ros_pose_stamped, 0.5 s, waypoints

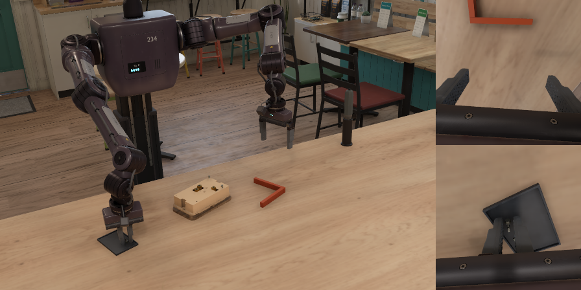R 594 -252 778, -17 2 -98, -10 -100 0, 14. L 466 353 912, 0 1 -100, -94 -34 0, 109. Base. Camera 1919 -507 1662, -84 36 -41, 42 91 -5
right_pose: {position: {x: 0.5942, y: -0.2519, z: 0.7778}, orientation: {x: -0.995, y: 0.048, z: 0.088, w: 0.005}}
right_gripper: {position: 0.0143}
left_pose: {position: {x: 0.4660, y: 0.3534, z: 0.9123}, orientation: {x: -0.819, y: 0.574, z: 0.002, w: 0.004}}
left_gripper: {position: 0.1088}
base: {forward: 0.0000, left: 0.0000, turn_left: 0.000}

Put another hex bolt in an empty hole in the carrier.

right_pose: {position: {x: 0.5942, y: -0.2522, z: 0.7777}, orientation: {x: -0.995, y: 0.053, z: 0.086, w: 0.006}}
right_gripper: {position: 0.0070}
left_pose: {position: {x: 0.4660, y: 0.3528, z: 0.9126}, orientation: {x: -0.818, y: 0.575, z: 0.006, w: 0.003}}
base: {forward: -0.0001, left: 0.0002, turn_left: 0.000}
